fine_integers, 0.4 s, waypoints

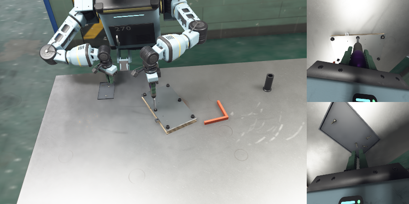R 299 -154 35, 0 0 -100, -58 -81 0, 9. L 565 110 194, 0 0 -100, -99 -17 0, 34. Base. Camera 1749 168 1287, -70 -4 -71, 2 100 -8
29928,-15398,3507,29855,-9630,14,923,56533,10960,19432,23986,-20282,-19,3420,0,0,0

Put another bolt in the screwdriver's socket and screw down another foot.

29942,-15404,3540,29855,-9635,11,961,56684,11168,19432,23974,-20270,13,29,1,-3,0
